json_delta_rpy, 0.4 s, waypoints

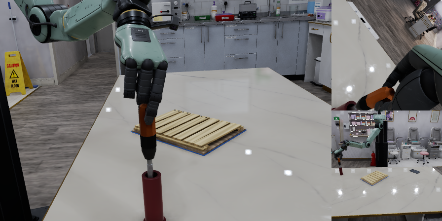R 692 -433 247, -10 -13 -99, 49 -87 7, 11, tips 20 35 148, 21 78 150, 9 54 76, -13 51 68. Base. Camera 870 -999 445, -23 92 -32, 97 22 -5

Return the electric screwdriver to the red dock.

{"arm": {"position": {"x": 0.0, "y": 0.0, "z": -20.0}, "rotation": {"roll": -0.1, "pitch": -0.2, "yaw": 0.0}, "grip": 0.00, "thumb": {"thumb_x": 1.3, "thumb_y": 13.5, "thumb_z": -3.9}, "index": {"index_x": 1.8, "index_y": -13.2, "index_z": -3.2}, "middle": {"middle_x": 0.0, "middle_y": 0.0, "middle_z": -0.1}, "ring": {"ring_x": 0.0, "ring_y": 0.1, "ring_z": 0.5}}}
